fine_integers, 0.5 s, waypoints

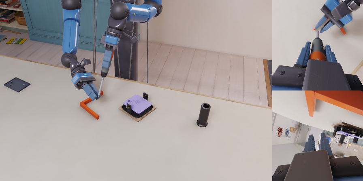R 525 90 81, 47 78 -43, -85 26 -45, 18. L 462 129 221, 43 -14 -89, -89 -23 -39, 37. Base. Camera 1297 530 807, -74 -24 -62, -31 95 0
52490,9045,8052,-14202,14468,3230,1800,46226,12871,22104,-22494,18362,-6487,3680,0,0,0

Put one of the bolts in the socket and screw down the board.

49363,9951,8598,-16533,12458,2200,1200,45745,15235,23385,-20916,20483,-4956,2687,0,-18,-2
